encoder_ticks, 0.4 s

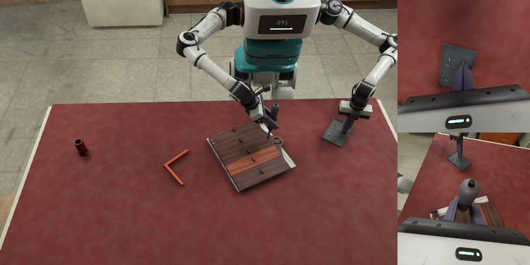R joints 97 38 -106 86 -49 53 122, 521 -48 151, -1 65 -76, 100 1 -1, 31. L joints 66 58 -78 100 -105 82 -153, 465 309 16, 5 -1 -100, 25 97 0, 2. Torso joints 313. Base. Camera 1405 -359 1235, -61 -1 -79, 0 100 -2
3153,2477,841,3023,1490,2645,3431,31,2800,2710,1165,3189,853,2978,306,2,313,0,0,2048

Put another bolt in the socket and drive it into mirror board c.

3152,2478,841,3024,1489,2644,3430,0,2803,2714,1166,3195,856,2982,308,4,313,0,0,2048
